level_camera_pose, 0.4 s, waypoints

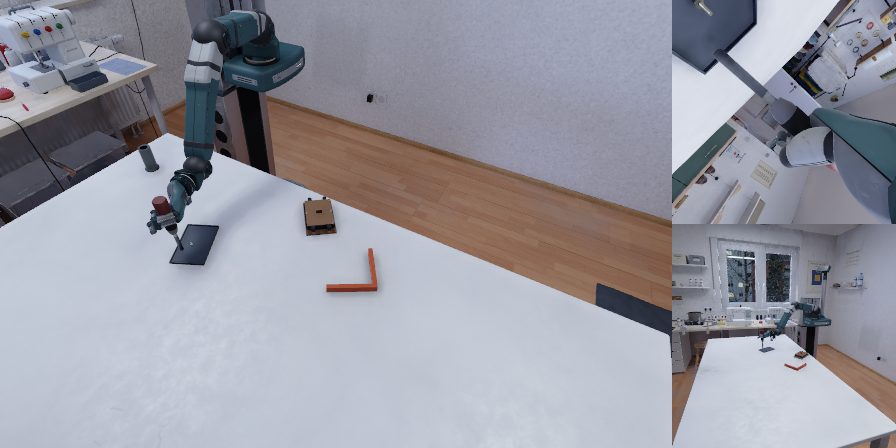R -463 629 611, -75 0 -66, 66 -6 -75, 0, tips 35 65 102, 20 40 65, 5 40 64. Base. Camera 780, 1 71 70, 100 -2 0
R384657403425500434566494425000t500500500i500500500m500500500 B500500500

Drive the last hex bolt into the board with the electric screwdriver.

R387654407425500434566494425000t500501500i501509494m501506495
